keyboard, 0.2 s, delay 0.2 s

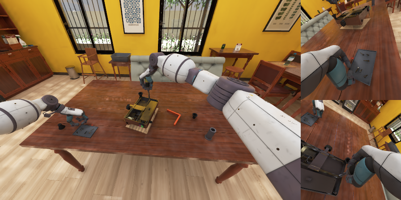R -22 432 721, 19 98 0, -85 16 49, 23, tips 21 31 152, 33 74 154, 9 73 154. L -543 632 497, 1 98 -17, -84 -8 -54, 2, tips 24 -42 133, 27 -75 136, 9 -54 93. Base. Head 0 38. Camera 662, 0 62 79, 100 0 0

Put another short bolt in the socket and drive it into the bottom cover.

R> d2 x15 L> x1
